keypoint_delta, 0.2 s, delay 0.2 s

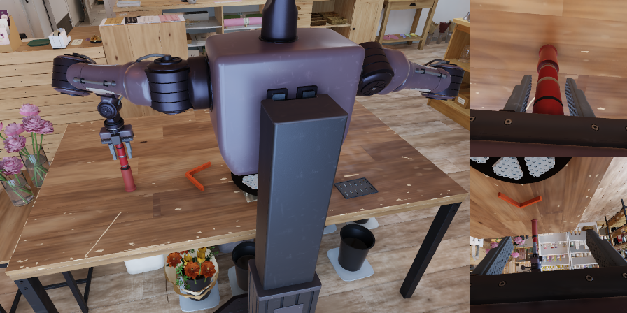R 188 603 1041, -75 65 -15, 20 0 -98, 100. L -445 715 1030, 0 100 0, 98 0 20, 46. Base. Camera 1644, -1 58 82, 100 1 0

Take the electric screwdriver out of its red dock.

R500500500 L500501501461500491539500507 B500500500
